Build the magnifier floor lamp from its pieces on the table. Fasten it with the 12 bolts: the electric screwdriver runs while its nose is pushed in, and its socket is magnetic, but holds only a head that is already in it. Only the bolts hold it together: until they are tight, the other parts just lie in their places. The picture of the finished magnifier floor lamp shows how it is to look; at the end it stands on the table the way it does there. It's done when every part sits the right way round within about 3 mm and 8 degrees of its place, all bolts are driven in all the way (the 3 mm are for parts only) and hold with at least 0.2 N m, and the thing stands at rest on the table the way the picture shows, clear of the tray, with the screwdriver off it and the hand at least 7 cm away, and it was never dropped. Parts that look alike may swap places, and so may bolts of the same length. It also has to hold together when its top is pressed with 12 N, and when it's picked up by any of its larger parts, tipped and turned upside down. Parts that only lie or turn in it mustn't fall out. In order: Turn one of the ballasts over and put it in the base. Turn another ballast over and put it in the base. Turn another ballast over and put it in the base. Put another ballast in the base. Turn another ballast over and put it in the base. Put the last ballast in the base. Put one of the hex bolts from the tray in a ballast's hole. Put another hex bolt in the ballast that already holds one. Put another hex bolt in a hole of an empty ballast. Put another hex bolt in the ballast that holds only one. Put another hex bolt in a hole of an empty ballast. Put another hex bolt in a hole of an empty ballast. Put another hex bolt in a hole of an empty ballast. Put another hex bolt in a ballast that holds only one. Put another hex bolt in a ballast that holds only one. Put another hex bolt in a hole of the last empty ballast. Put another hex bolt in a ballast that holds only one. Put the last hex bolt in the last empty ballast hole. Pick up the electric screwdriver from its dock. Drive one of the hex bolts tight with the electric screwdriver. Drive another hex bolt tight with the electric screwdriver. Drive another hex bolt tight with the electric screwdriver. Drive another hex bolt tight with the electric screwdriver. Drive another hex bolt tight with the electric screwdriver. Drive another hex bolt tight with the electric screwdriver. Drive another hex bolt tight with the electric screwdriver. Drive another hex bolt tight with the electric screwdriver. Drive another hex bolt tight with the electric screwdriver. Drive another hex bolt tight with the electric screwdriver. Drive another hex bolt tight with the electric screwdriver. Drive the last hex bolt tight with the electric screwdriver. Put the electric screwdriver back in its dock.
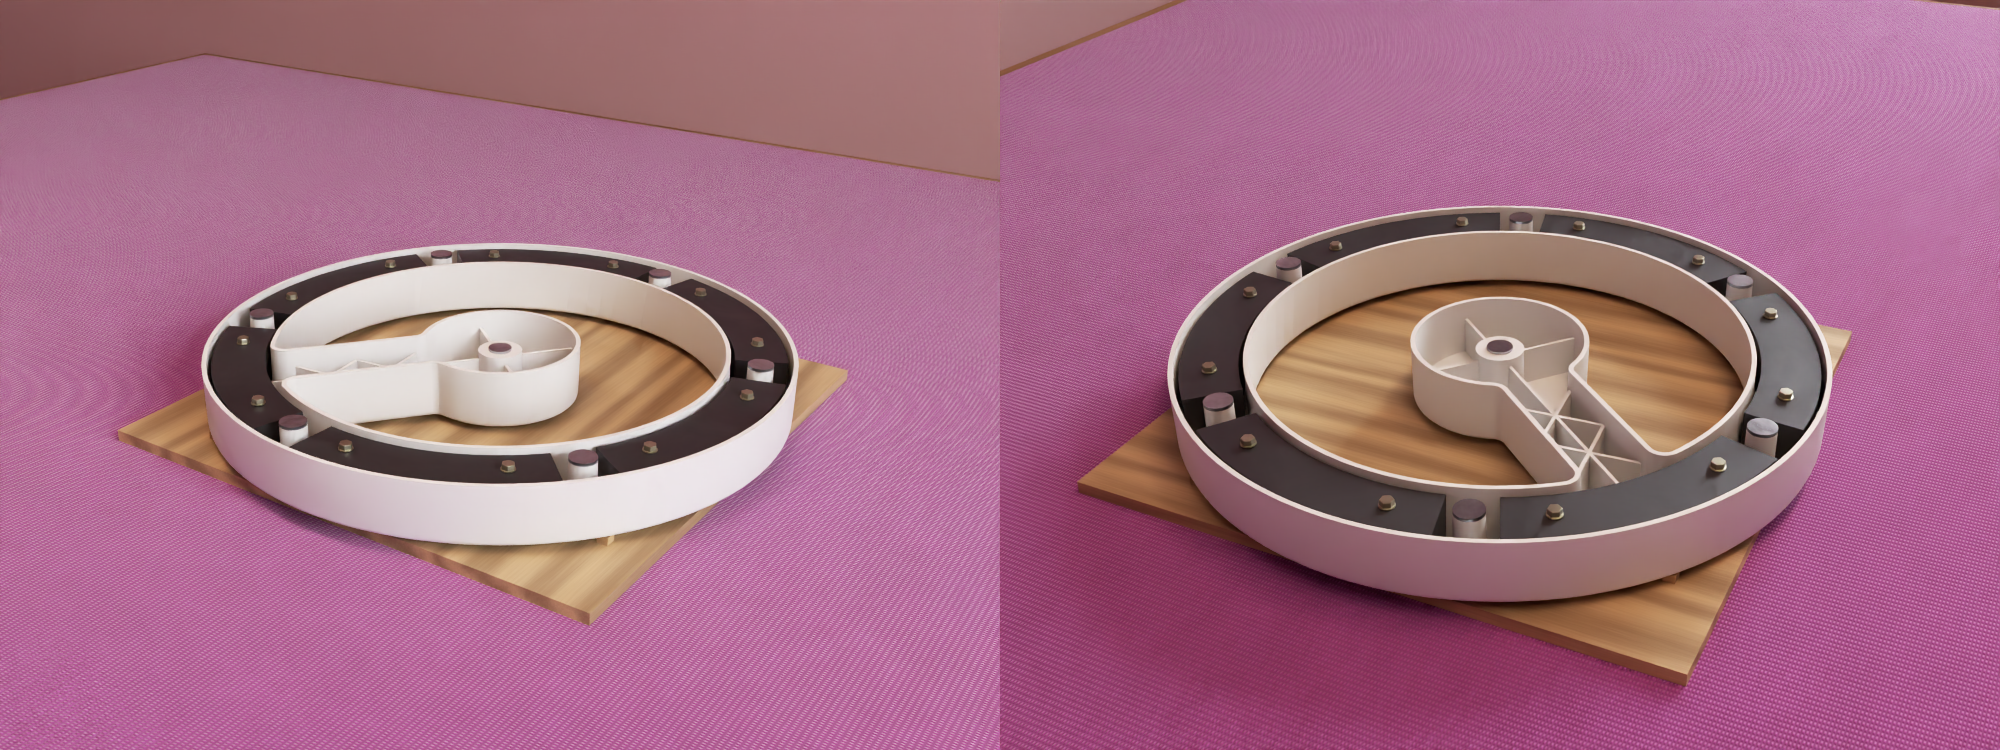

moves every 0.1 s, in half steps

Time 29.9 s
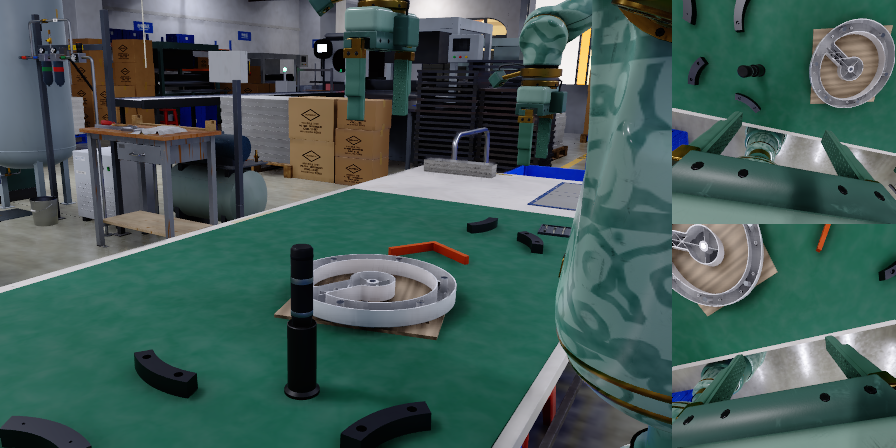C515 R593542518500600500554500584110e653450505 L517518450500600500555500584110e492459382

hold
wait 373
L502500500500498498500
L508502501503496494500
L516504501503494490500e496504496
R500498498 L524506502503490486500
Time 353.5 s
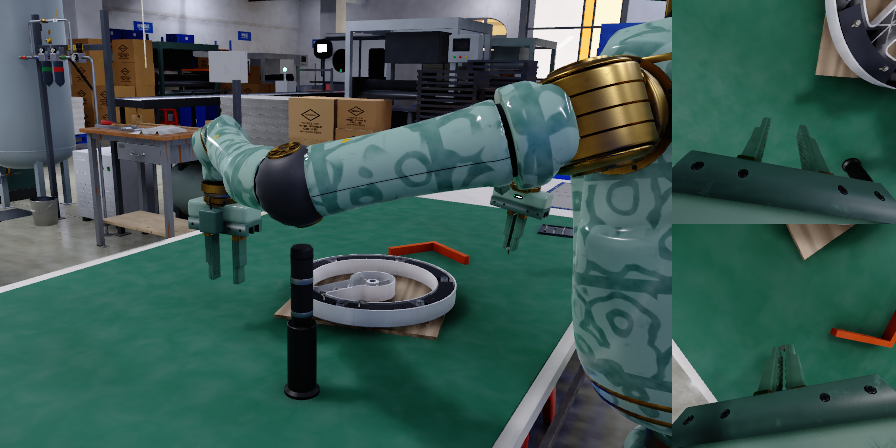C515 R595593549486599506422485560006e674531557 L460587481500600499589499455038e492535417

R427490419481504514500
R427490419481504514500
R429492421481504514500e442514503
R429494423479504514500
R429494423479504514500
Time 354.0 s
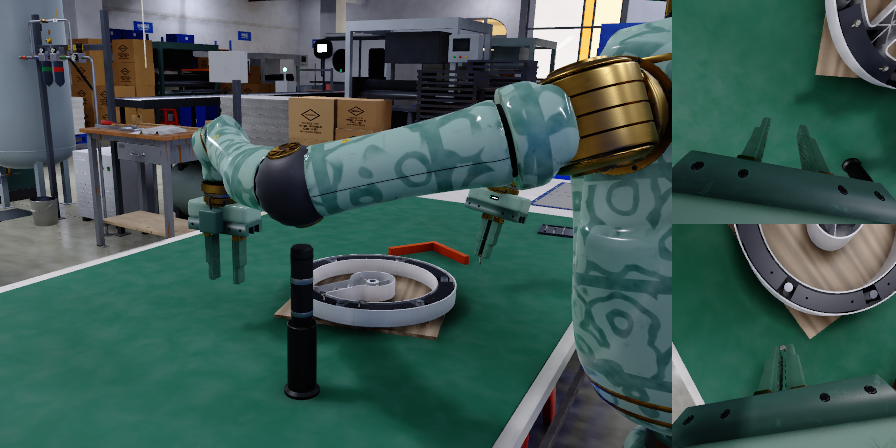C515 R574591527474596488426488566006e658536558 L460587481500600499589499455038e492535417

R429492421481504512500
R427490421481504512500
R427490419481504514500
R429492421481504514500
R429492423479504512500
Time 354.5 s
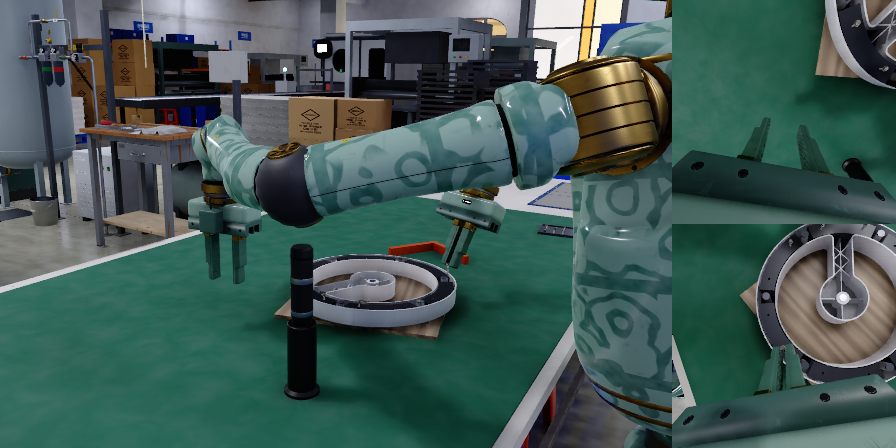C515 R554589505463589472429493571006e640543554 L460587481500600499589499455038e492535417

R426490425479504512500
R426490427481504514500
R430492427481504512500
R441504437483504511500
R460522456489502509500
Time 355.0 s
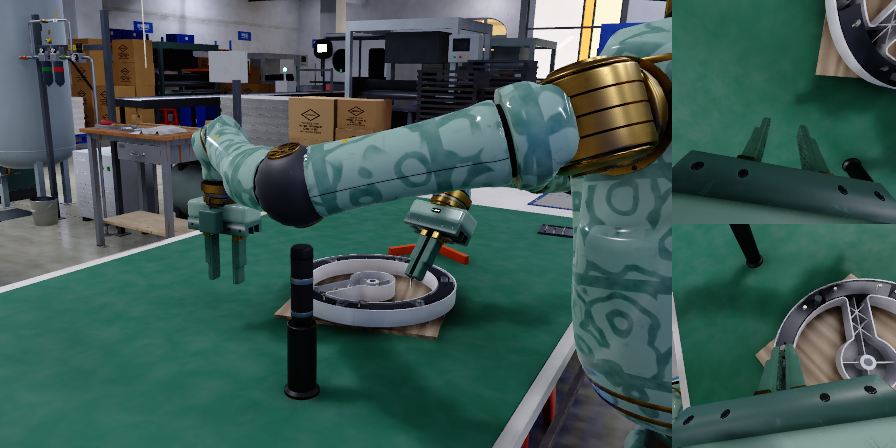C515 R537588487455579459432499573006e624551545 L460587481500600499589499455038e492535417

R478530476493502505500
R493526493
R500518500500500502500
hold
hold
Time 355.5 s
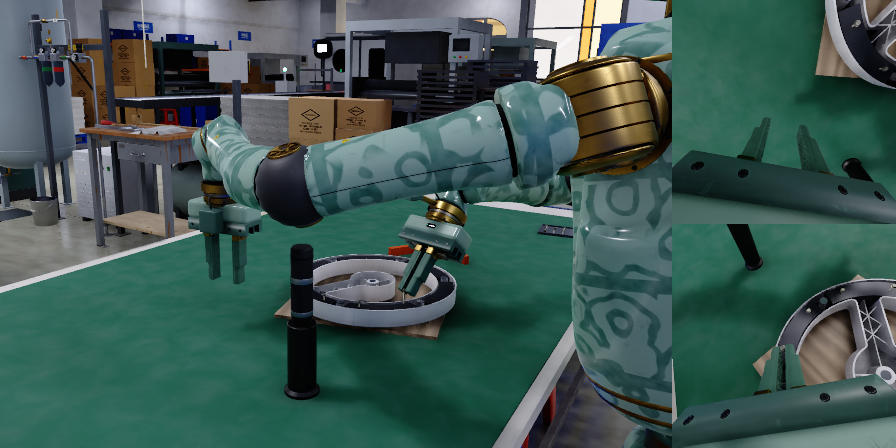C515 R534593484452577457432499574006e623556541 L460587481500600499589499455038e492535417

hold
hold
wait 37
R500504500498500498500
R500506500496500496500
R500506498
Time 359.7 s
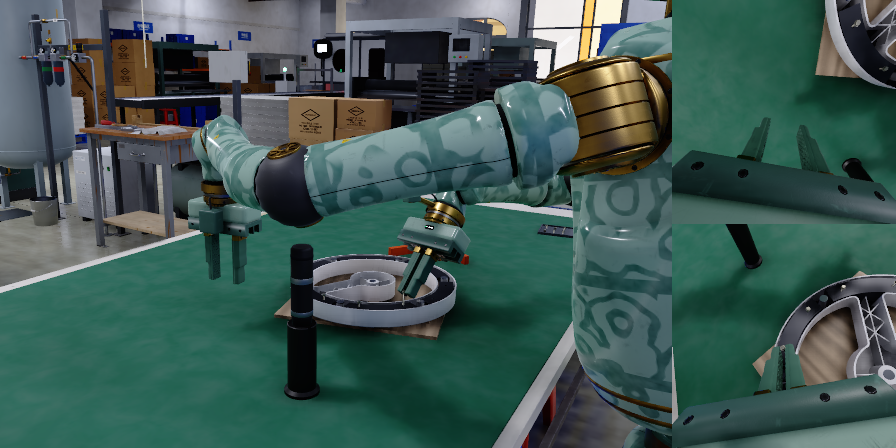C515 R534594484454577456432502574006e623556541 L460587481500600499589499455038e492535417

hold
R502502498
R502502500
R500502500
R500502500
